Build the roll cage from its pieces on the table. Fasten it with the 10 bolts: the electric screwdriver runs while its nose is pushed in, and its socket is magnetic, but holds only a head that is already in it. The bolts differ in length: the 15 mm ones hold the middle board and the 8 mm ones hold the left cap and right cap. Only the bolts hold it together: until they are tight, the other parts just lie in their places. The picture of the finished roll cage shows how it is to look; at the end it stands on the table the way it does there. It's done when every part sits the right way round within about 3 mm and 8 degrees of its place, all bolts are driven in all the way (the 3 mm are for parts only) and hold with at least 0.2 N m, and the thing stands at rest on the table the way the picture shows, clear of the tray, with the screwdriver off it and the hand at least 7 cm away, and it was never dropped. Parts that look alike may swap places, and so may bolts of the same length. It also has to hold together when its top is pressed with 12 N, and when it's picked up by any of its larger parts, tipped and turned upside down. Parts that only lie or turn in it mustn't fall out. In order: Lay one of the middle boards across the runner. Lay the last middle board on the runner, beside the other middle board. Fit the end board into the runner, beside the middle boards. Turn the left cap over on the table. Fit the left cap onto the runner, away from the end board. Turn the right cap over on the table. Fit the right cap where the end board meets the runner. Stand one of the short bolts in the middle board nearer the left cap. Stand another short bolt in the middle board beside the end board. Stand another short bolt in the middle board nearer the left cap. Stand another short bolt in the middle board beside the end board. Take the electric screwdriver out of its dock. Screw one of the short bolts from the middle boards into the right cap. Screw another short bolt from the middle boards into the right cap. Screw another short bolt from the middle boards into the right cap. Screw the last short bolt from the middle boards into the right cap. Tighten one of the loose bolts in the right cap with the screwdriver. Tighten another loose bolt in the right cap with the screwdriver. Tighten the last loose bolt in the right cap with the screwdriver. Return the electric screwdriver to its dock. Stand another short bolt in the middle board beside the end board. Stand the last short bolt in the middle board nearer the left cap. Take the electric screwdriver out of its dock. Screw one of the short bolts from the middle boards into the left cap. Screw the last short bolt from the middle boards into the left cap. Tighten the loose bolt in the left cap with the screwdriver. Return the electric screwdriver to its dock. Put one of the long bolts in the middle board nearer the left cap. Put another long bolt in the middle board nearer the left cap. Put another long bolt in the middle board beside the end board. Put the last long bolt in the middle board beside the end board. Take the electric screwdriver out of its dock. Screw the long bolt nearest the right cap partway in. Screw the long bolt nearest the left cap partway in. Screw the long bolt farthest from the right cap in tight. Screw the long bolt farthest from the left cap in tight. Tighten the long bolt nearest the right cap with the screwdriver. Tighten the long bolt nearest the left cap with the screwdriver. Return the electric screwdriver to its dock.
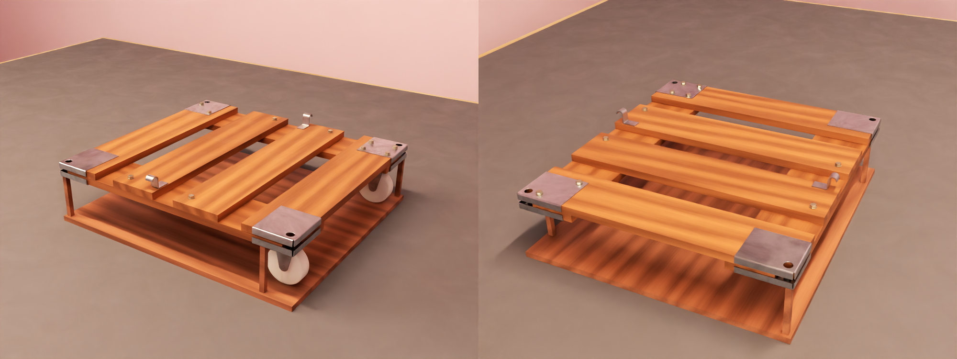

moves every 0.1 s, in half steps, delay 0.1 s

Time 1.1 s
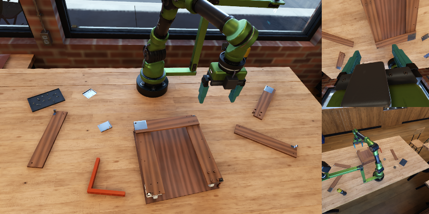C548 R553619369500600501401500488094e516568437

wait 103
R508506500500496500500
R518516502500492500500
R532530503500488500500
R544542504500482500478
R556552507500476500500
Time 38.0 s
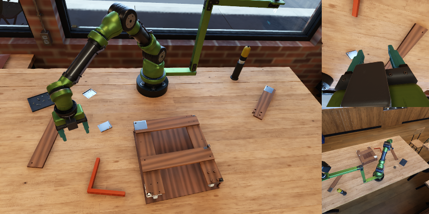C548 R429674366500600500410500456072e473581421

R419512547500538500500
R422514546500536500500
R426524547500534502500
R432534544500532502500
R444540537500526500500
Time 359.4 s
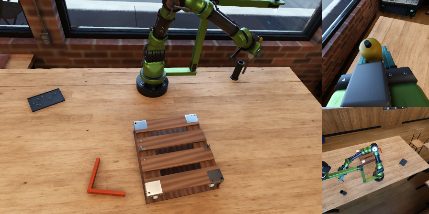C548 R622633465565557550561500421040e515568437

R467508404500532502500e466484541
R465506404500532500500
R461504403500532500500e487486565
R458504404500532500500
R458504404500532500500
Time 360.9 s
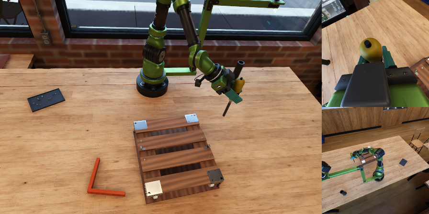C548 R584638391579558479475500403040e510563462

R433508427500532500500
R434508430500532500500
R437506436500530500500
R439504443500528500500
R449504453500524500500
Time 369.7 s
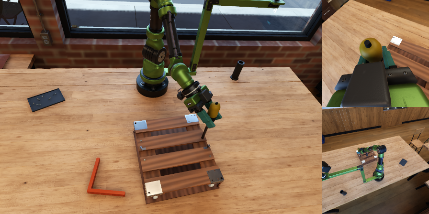C548 R560645366565557450438501421040e502563452

hold
hold
hold
hold
hold
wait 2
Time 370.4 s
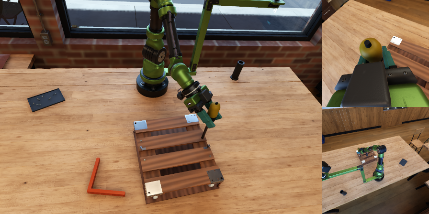C548 R560645366565557450438501421040e502563452

hold
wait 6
R500494498
R501482496500498500500
R504468482500494500500
R506458466500488500500
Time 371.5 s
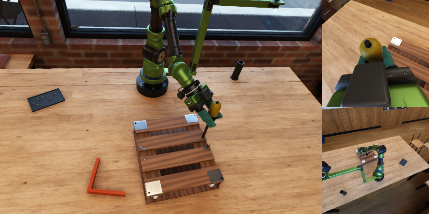C548 R560643365565558451439501421040e503563452

R509460451500482500500
R512470439498478500500
R510482428498474500500
R509492424500472500500
R506498421500472500500
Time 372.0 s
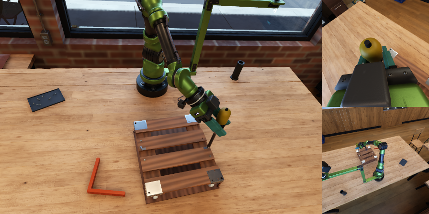C548 R563635349574558465456501410040e493567437

R504498421498474500500
R501502424498474500500
R502510431498476500500
R501518443498480500500
R502520455500484500500
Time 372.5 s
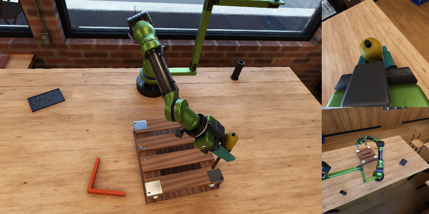C548 R564637330580558484480501402040e489583411

R500518471500490500500
R501512488
hold
R500500500
hold
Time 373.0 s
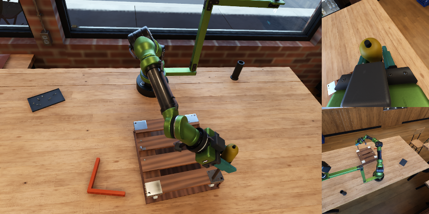C548 R564641325581558489486501401040e491591402

hold
hold
hold
hold
hold
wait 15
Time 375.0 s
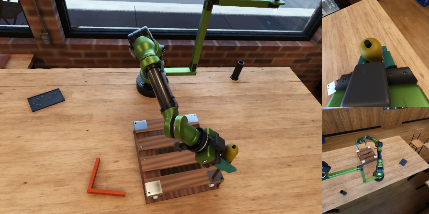C548 R564641325581558489486501401040e491591403

hold
hold
hold
hold
hold
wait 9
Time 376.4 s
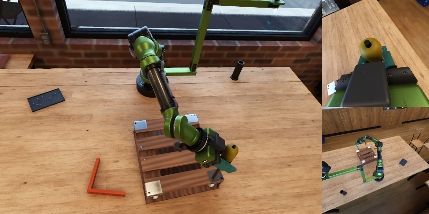C548 R564641325581558489486501401040e491591403

hold
hold
hold
hold
hold
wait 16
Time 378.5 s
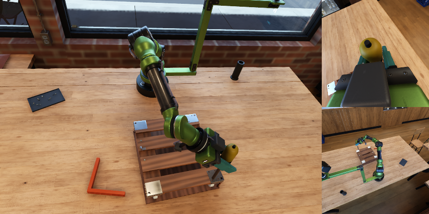C548 R564641325581558489486501401040e491591403

hold
hold
hold
hold
hold
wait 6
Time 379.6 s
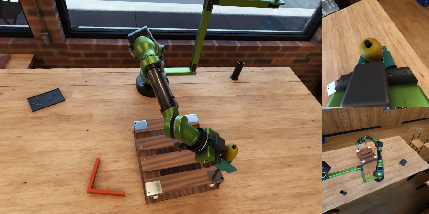C548 R564641325581558489486501401040e491591403

hold
hold
hold
hold
hold
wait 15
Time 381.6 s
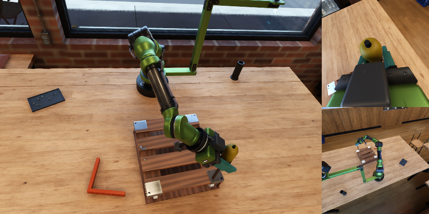C548 R564641325581558489486501401040e491591403

R500502498
R500506498
R500508500
R500506500
R500504500
R500504500
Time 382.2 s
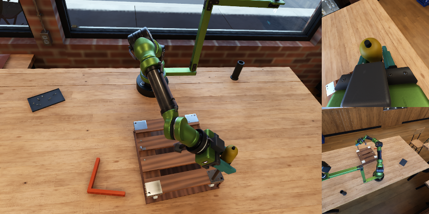C548 R564643325581558489486501401040e491592402

R502504500
R500504500
R500502502
hold
hold
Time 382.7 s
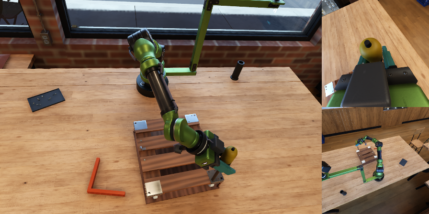C548 R564644325581558489486501401040e491592402

hold
hold
hold
hold
hold
hold
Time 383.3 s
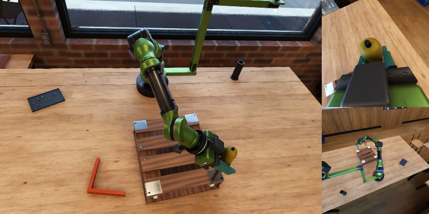C548 R564644325581558489486501401040e491592402

R500500500
hold
R500502498
R500504500
hold
R502504502
R500504502
R498504500
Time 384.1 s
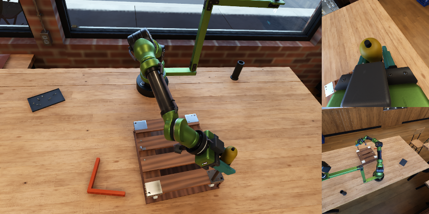C548 R564644325581558489486500401040e491592402

R498504498
R498504498500500500500
R500504498
R502504498
R504504501
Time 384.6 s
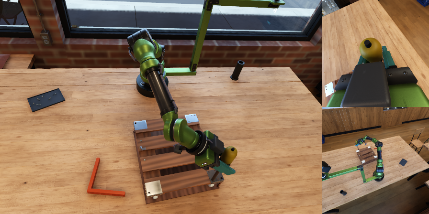C548 R564644325581558489486501401040e491592402

hold
R500506500
R498508500
R498510500
R500510500
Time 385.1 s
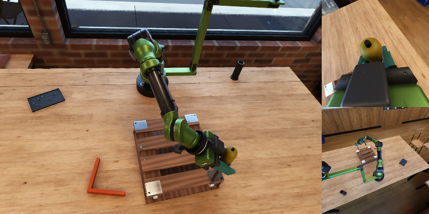C548 R564644325581558489486501401040e491592402

hold
R500510500
hold
hold
hold
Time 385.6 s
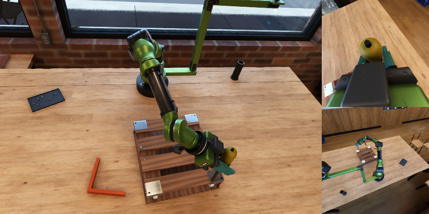C548 R564645325581558489486500401040e490592402

hold
hold
hold
R500508500
hold
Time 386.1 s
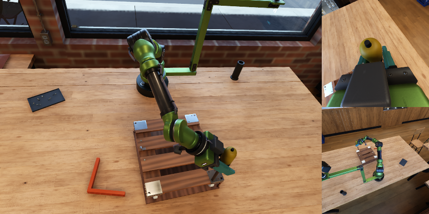C548 R564645325581558489486501401040e490592402

hold
hold
R500506500
R500502500
R500500500
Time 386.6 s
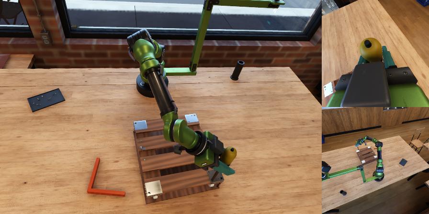C548 R564645325581558489486500401040e490592402

R500500500
R500500500
hold
hold
hold
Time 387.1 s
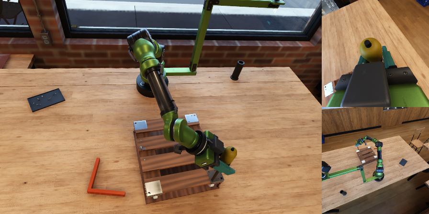C548 R564644325581558489486500401040e490592402

hold
hold
hold
hold
hold
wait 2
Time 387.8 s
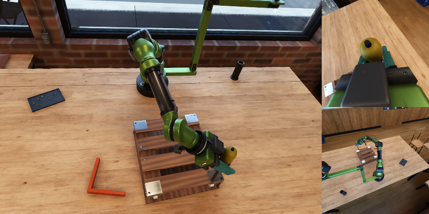C548 R564644325581558489486500401040e490592402

hold
hold
hold
hold
hold
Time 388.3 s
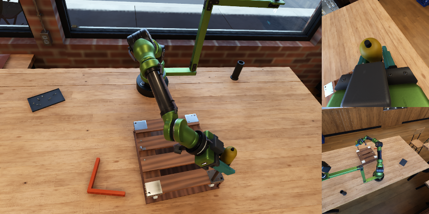C548 R564644325581558489486500401040e490592402

hold
hold
hold
hold
hold
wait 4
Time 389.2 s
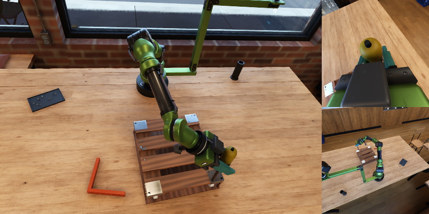C548 R564644325581558489486500401040e490592402

hold
hold
hold
hold
hold
hold
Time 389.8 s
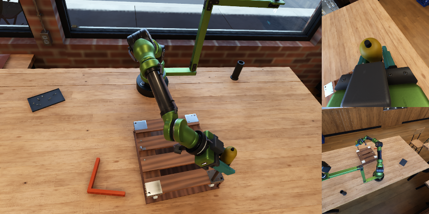C548 R564644325581558489486500401040e490592402

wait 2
R498494500
R494488501500502500500
R479480501500510500500
R462478504500518502500
R447486506500524500500
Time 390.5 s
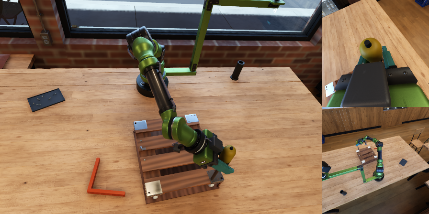C548 R562643325581557486483500402040e489590404

R433494505500530500500
R421496506500536500500
R414496509500540500500
R411496512500540500500
R412498515500540500500
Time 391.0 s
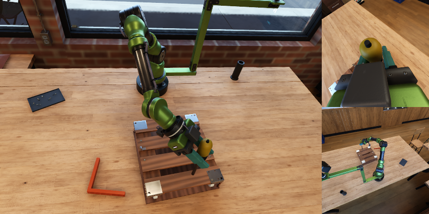C548 R543641326573557462454500411040e482579418

R414500517502540500500
R416500518502540500500
R414500519500540502500
R415500522500540502500e531470554
R419500522500538500500e545472547
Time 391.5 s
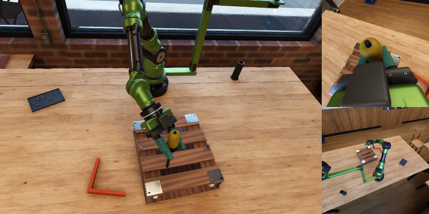C548 R520641331553558438424500435040e481570435

R427498522500536500500
R440500519500530500500e530486529
R456504514500522500500
R476504507500512500500
R489502504e510498500
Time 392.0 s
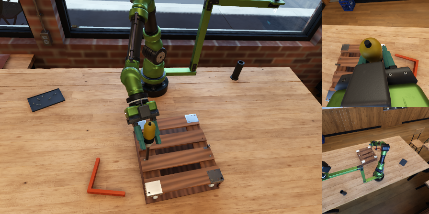C548 R502641336532557425408500460040e490565444

R498500500500502500500
hold
hold
hold
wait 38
R499502504
